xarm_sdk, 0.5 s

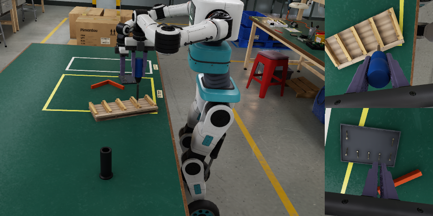R 495 -195 55, 0 1 -100, -26 96 1, 6. L 382 176 201, 0 -1 -100, -98 -17 0, 35. Base. Camera 314 1519 724, -4 -89 -46, -100 0 7
right.set_servo_cartesian([495.3, -194.6, 55.0, 179.6, -0.1, -164.7])
right.set_gripper_position(41)
left.set_servo_cartesian([382.0, 176.3, 200.9, -179.9, -0.3, -80.0])
left.set_gripper_position(234)
base.move(0.0, 0.0, 0.0)

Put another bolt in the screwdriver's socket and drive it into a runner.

right.set_servo_cartesian([494.9, -194.6, 47.5, 179.5, 0.1, -164.4])
right.set_gripper_position(54)
left.set_servo_cartesian([381.8, 176.2, 202.0, -179.9, -0.4, -80.0])
left.set_gripper_position(1)
base.move(-0.1, 0.0, 0.0)
